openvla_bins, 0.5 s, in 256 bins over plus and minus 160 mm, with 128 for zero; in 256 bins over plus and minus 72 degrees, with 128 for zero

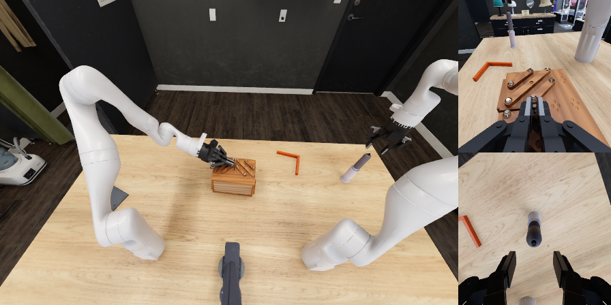R 626 -24 736, 0 64 77, 84 42 -35, 50. L -4 43 814, 91 40 15, -23 76 -61, 6. Camera 1581, 0 -64 -77

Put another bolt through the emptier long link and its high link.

128 128 128 128 128 128 149 130 130 130 128 128 128 16
